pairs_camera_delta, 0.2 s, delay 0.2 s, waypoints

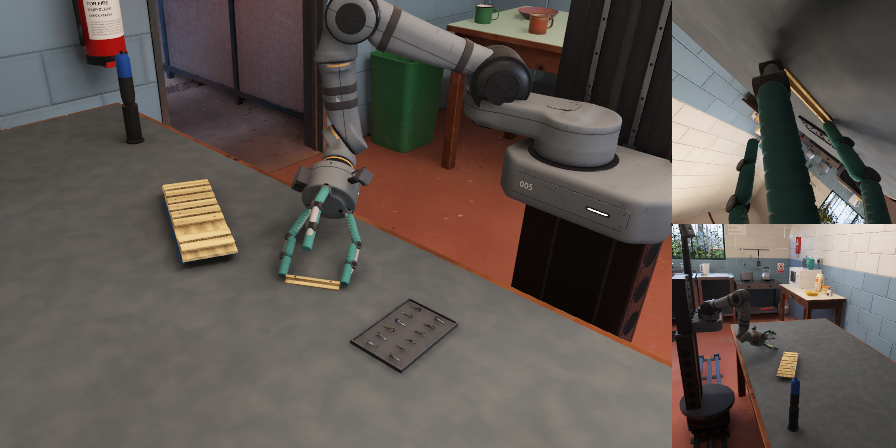R -41 73 1040, -20 80 -57, 8 59 80, 110. Base. Camera 612, 1 -87 -49

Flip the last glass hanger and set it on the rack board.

position x=+0 y=-3 z=-2 rotation rx=+0.2 ry=+0.1 rz=+0.0 grip=-2 | base forward=+0 left=+0 turn_left=+0.0
